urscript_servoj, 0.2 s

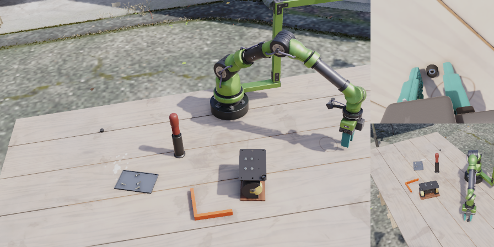R joints -43 49 10 76 -27 66 -12, 344 392 30, 0 0 -100, 75 -67 0, 30. Camera 1516 -245 1210, -77 2 -64, 11 99 -11
servoj([-0.7430, 0.8545, 0.1713, 1.3234, -0.4671, 1.1496, -0.2139])
rq_move(172)

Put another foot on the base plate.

servoj([-0.7455, 0.8627, 0.1709, 1.3268, -0.4645, 1.1356, -0.2065])
